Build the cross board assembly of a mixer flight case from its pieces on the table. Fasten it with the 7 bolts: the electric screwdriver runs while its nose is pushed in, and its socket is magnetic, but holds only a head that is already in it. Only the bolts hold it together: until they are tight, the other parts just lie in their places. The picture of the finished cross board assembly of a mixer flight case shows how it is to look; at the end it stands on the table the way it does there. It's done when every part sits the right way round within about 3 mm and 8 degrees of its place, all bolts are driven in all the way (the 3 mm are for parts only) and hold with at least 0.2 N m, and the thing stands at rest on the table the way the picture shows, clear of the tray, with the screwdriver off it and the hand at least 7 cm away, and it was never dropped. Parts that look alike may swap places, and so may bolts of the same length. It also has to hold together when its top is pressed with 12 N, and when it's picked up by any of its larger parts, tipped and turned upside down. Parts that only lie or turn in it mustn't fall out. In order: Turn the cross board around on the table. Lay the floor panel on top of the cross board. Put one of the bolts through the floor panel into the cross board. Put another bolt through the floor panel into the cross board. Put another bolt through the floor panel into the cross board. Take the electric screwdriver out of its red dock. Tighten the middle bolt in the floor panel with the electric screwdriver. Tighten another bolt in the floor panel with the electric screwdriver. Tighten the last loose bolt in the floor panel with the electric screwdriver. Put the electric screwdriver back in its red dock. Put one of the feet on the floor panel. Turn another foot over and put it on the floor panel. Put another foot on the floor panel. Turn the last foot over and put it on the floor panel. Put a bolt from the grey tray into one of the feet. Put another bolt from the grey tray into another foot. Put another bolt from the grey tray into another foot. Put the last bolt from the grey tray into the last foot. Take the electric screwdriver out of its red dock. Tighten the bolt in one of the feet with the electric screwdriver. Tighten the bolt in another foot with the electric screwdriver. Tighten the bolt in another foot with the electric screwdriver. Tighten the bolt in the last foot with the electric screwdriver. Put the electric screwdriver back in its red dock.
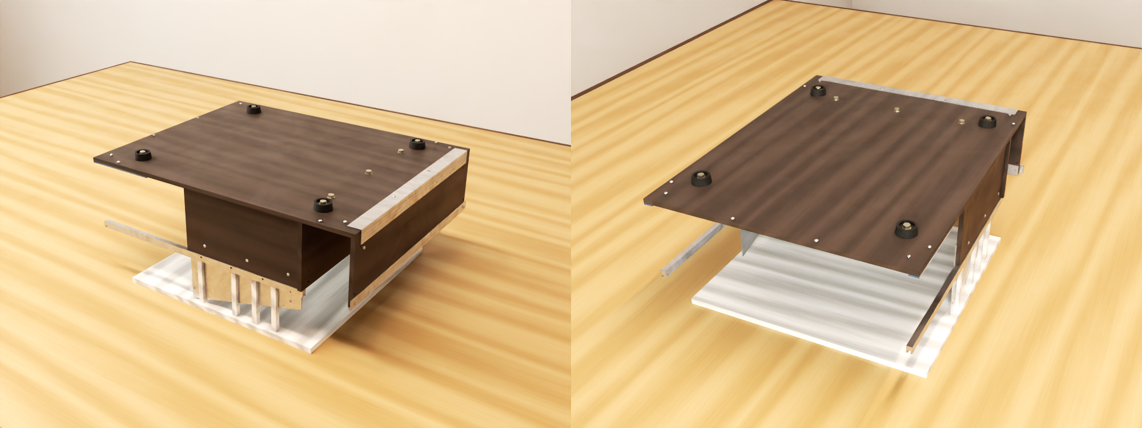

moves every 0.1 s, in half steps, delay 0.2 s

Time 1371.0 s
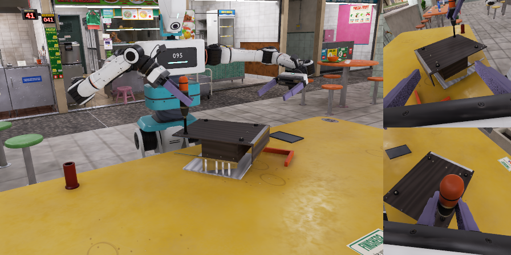C517 R498564529574567494492500400034e388555559 L584570577424536446442500582128e607535682

R500496502
R500496500500496500500
R500494500
R500492500
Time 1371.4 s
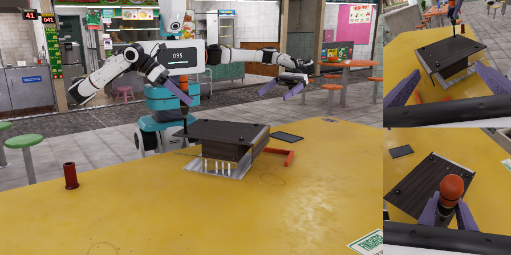C517 R498563529574568496495500400034e389554558 L584570577424536446442500582128e607536682

R500488500
R500486500
R498488502500498500500
hold
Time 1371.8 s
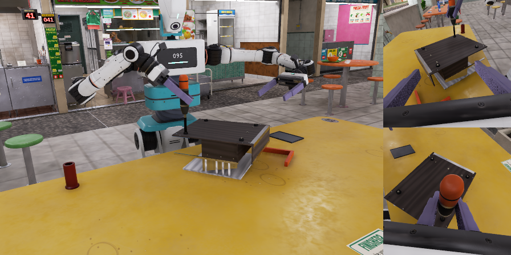C517 R498562529574568497496500400034e390554558 L584570577424536446442500582128e607536682

R500496500
hold
hold
hold
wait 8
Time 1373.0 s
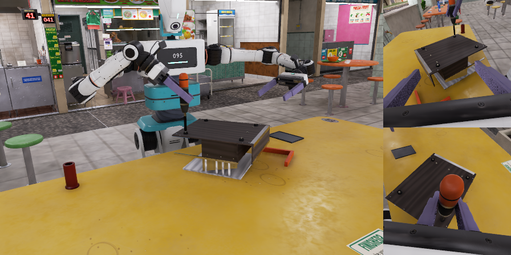C517 R498561530574568498497500400034e390554557 L584570577424536446442500582128e607535682

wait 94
Re492486499
Re482468498
Re476458499
Re478456501
Re480458500
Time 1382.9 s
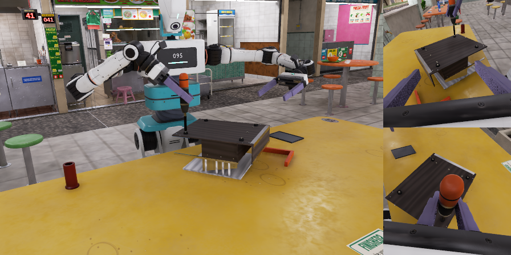C517 R498561530574568498497500400034e388550557 L584570577424536446442500582128e607536682

Re482458502
Re486466502
hold
hold
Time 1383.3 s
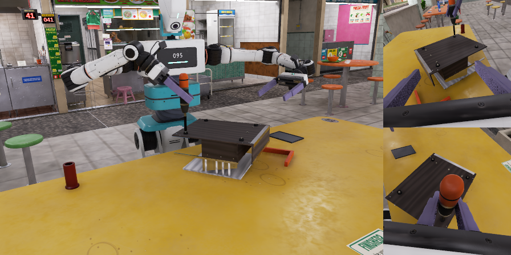C517 R499561530574568498497500400034e384541558 L584570577424536446442500582128e607535682

hold
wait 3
R500496500
R496488500
R492480499
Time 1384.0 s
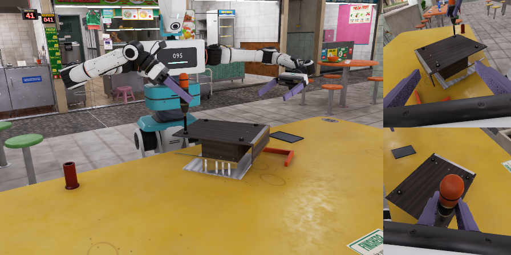C517 R498561530574568498497500400034e383539558 L584570577424536446442500582128e607536682

R471480491500502500500
R448484482500506500500
R424492473500508500500
R411498466500510502500
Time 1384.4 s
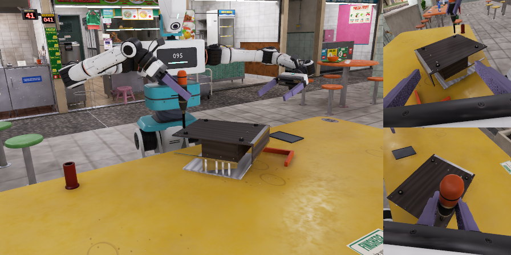C517 R496558529574568497496500400034e381538558 L584570577424536446442500582128e607536682

R405502465500510502500
R403502465500510500500
R403502467500510500500
R403500467500510502500
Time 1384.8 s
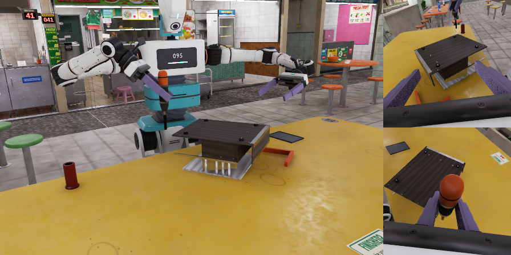C517 R478557522573568492489500401034e370537566 L584570577424536446442500582128e607536682

R403500467500510502500
R403498465500510500500
R403498467500508500500
R403498467500508500500
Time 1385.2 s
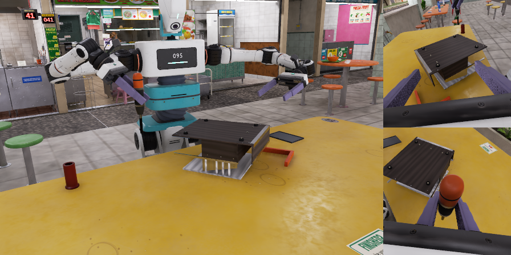C517 R456558515572568487482500402034e359535576 L584570577424536446442500582128e607536682

R405498467500510502500
R407500467500510502500
R407502467500510500500
R405504467500510500500
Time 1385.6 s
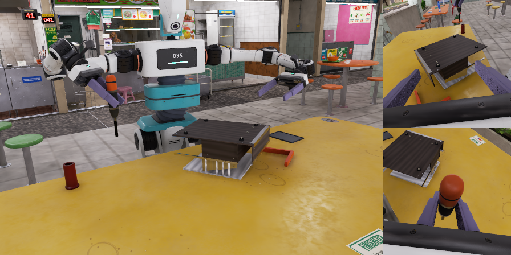C517 R435558507571568482475500403034e354533584 L584570577424536446442500582128e607536682

R403506467500510500500
R405510467500512500500
R414524470500510500500
R429540476498508500500
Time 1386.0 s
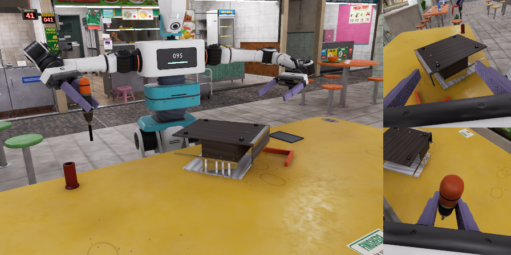C517 R415559500570568477468500405034e352532587 L584570577424536446442500582128e607536682

R450556484498506502500
R469564492500504502500
R485570496
R494572499
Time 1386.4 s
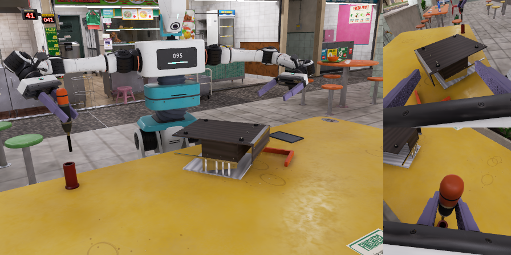C517 R399568494568567472463500407034e351532588 L584570577424536446442500582128e607536682

R498570502
R500568504
R500558502
R498548502
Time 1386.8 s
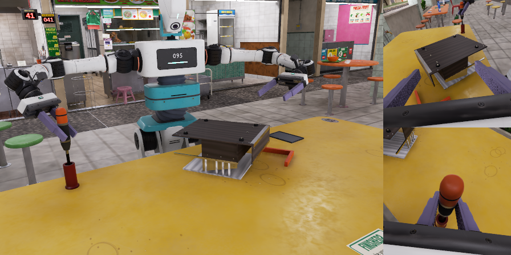C517 R397584494568568472462500407034e351533588 L584570577424536446442500582128e607536682

R498534502
R500524502
R500514500
R500510500
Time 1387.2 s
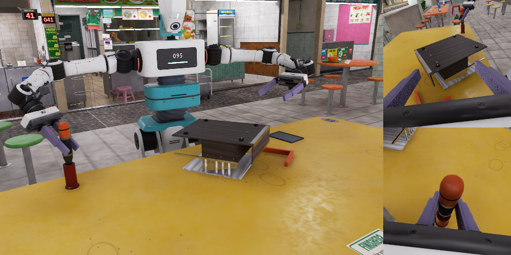C517 R397595494568568472462500407034e352535588 L584570577424536446442500582128e607536682

R502508500
R504506498
R504504498
hold
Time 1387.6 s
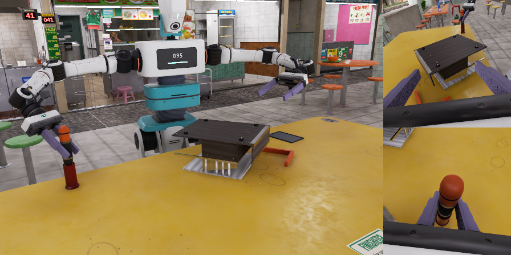C517 R396598495568568472462500408034e352536587 L584570577424536446442500582128e607536682

hold
hold
hold
R504506498500500498526
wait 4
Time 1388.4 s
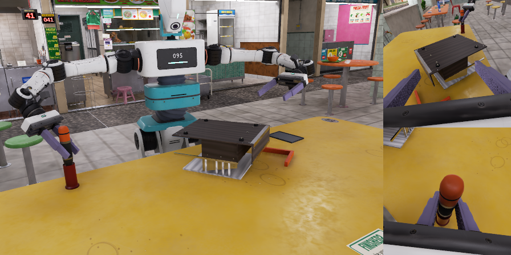C517 R396598495568568472462500408034e352536587 L584570577424536446442500582128e607536682

hold
R498498502
R491490505
R481478510
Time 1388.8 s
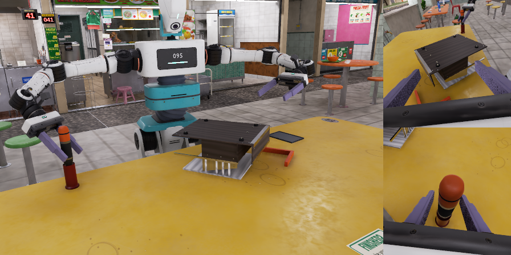C517 R397598494568568472462500408060e352536587 L584570577424536446442500582128e607536682

R464460516
R450448520
R444444523
R448448522
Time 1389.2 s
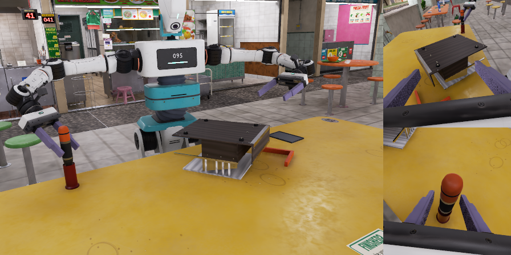C517 R393594496568568472462500408060e350533589 L584570577424536446442500582128e607536682

R460460517
R475474511
R489488505
hold
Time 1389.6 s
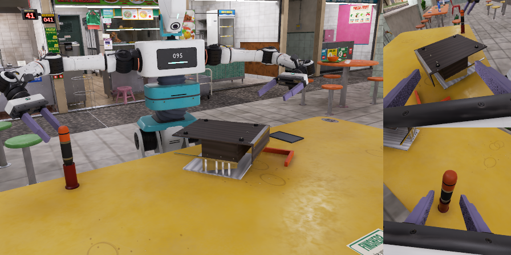C517 R382583501568568472462500408060e348529594 L584570577424536446442500582128e607536682

hold
hold
hold
hold
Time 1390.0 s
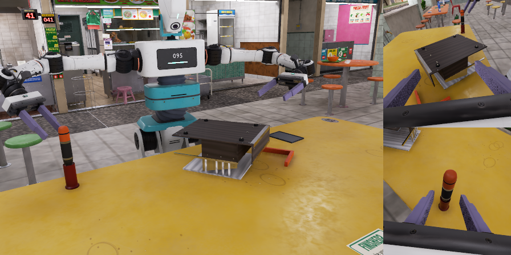C517 R380581502568568472462500408060e348528595 L584570577424536446442500582128e607536682

hold
hold
hold
hold
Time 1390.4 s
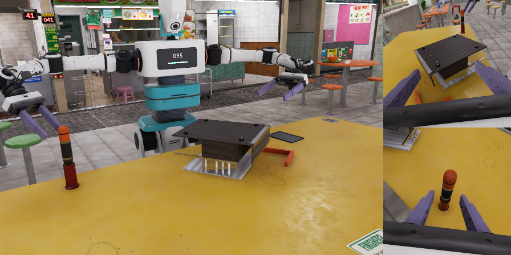C517 R380581502568568472462500408060e348528594 L584570577424536446442500582128e607536682

hold
hold
hold
hold
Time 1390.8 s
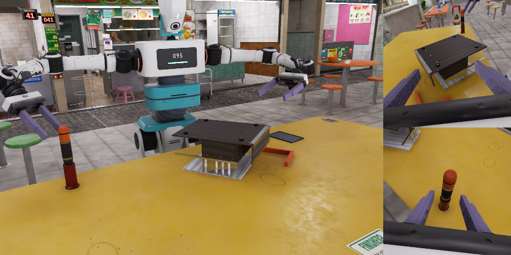C517 R380581502568568472462500408060e348528594 L584570577424536446442500582128e607536682

done
